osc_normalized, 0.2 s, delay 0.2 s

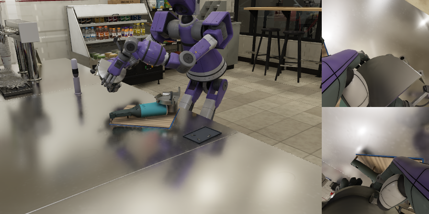R 592 -130 146, 38 86 35, 13 32 -94, 0, tips 16 40 123, 24 50 126, 7 51 126, -10 43 56. L 582 -168 196, -34 -76 -55, -79 -9 61, 96, tips 15 32 111, 21 -125 112, 4 -125 113, -13 -126 109. Base. Camera 1616 1043 572, -72 -60 -34, -63 77 -2

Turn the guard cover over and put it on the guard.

[0.000, 0.000, 0.000, 0.000, 0.000, 0.000, 1.00, 0.000, 0.000, 0.000, 0.000, 0.000, 0.000, 0.000, 0.000, 0.000, 0.000, 0.000, 0.000, -0.003, -0.006, -0.006, 0.000, 0.000, 0.000, -1.00, 0.000, 0.000, 0.000, 0.000, 0.000, 0.000, 0.000, 0.000, 0.000, 0.000, 0.000, 0.000, 0.000, 0.000, 0.000]
